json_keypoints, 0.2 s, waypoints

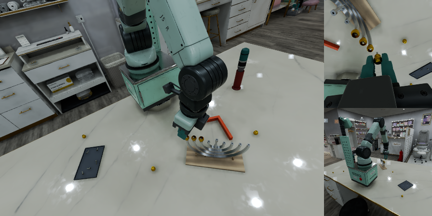R 400 -91 944, -22 -9 -97, 37 -93 0, 17. Camera 637 -253 1330, -67 29 -68, 51 84 -15
{"arm": {"points": [426.3, -81.2, 1060.5, 393.1, -74.2, 943.9, 406.8, -108.7, 943.8]}}

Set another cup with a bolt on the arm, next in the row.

{"arm": {"points": [461.3, -28.3, 1054.1, 417.1, -37.0, 941.5, 436.2, -65.6, 941.5]}}
